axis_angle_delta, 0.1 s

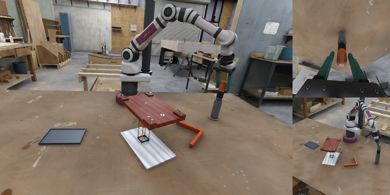R 237 460 185, -17 29 -94, -88 -47 1, 46. Camera 910 -54 407, -91 16 -38, 15 99 7

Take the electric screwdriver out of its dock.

position: 0.0 -0.1 -2.6; rotation: 0.18 -0.79 -0.59 0.2
